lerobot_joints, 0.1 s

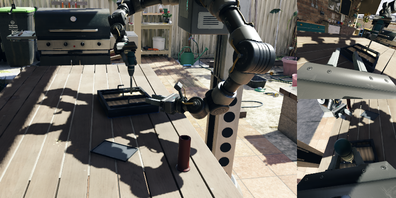R joints 77 23 -102 105 -35 12 -124, 396 37 220, -31 70 -64, 92 40 0, 36. L joints -22 60 -55 103 45 31 -140, 312 323 131, 81 -58 -2, -58 -81 1, 40. Torso joints 838. Base. Camera 407 1458 543, -7 -94 -34, -100 7 2
{"right_j1.pos": 76.6, "right_j2.pos": 23.3, "right_j3.pos": -102.3, "right_j4.pos": 104.9, "right_j5.pos": -34.5, "right_j6.pos": 12.4, "right_j7.pos": -124.1, "right_grip.pos": 33, "left_j1.pos": -21.6, "left_j2.pos": 60.2, "left_j3.pos": -55.4, "left_j4.pos": 103.3, "left_j5.pos": 45.0, "left_j6.pos": 31.3, "left_j7.pos": -140.3, "left_grip.pos": 37, "t1.pos": 837.6, "forward.pos": 0.0, "left.pos": 0.0, "turn_left.pos": 0.0}

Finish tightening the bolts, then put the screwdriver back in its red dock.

{"right_j1.pos": 76.4, "right_j2.pos": 23.3, "right_j3.pos": -102.4, "right_j4.pos": 104.7, "right_j5.pos": -34.4, "right_j6.pos": 12.5, "right_j7.pos": -124.3, "right_grip.pos": 24, "left_j1.pos": -21.6, "left_j2.pos": 60.2, "left_j3.pos": -55.4, "left_j4.pos": 103.3, "left_j5.pos": 45.0, "left_j6.pos": 31.3, "left_j7.pos": -140.3, "left_grip.pos": 37, "t1.pos": 837.7, "forward.pos": 0.0, "left.pos": 0.1, "turn_left.pos": 0.0}
